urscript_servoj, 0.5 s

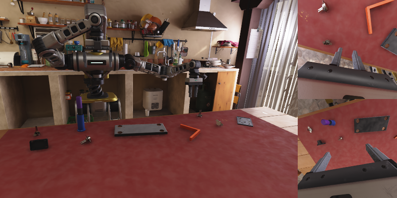R joints 108 10 -69 80 -75 116 -102, 403 -5 1164, 0 0 -100, 0 100 0, 110. L joints -21 71 44 84 72 -104 -14, 308 617 942, 11 -2 -99, 10 -99 3, 32. Torso joints 391. Base. Camera 1375 -46 1274, -91 30 -29, 30 95 3
servoj([1.8889, 0.1658, -1.2090, 1.4021, -1.3018, 2.0159, -1.7860]) # right
rq_move(0) # right
servoj([-0.3596, 1.2350, 0.7742, 1.4622, 1.2484, -1.8079, -0.2371]) # left
rq_move(181) # left
set_torso([0.391])
set_base([0.000, 0.000, 0.0000])

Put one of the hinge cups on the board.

servoj([-0.2427, 1.3538, 0.4167, 0.9884, 1.3157, -1.5832, -0.5592]) # left
